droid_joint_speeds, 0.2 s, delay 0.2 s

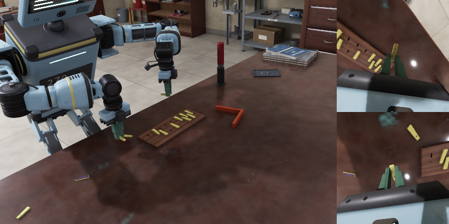R joints 117 15 -92 87 -93 86 69, 526 -29 82, 0 0 -100, -4 100 0, 12. L joints 115 67 -87 120 -93 89 -97, 440 318 102, 0 0 -100, -50 87 0, 12. Torso joints 359. Base. Camera 1442 -554 731, -67 57 -48, 68 73 -8

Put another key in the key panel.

[0.00, 0.00, 0.00, 0.00, 0.00, 0.00, 0.00, 1.00, 0.00, 0.00, 0.00, 0.00, 0.00, 0.00, 0.00, 1.00, 0.000, 0.000, 0.154, 0.00]
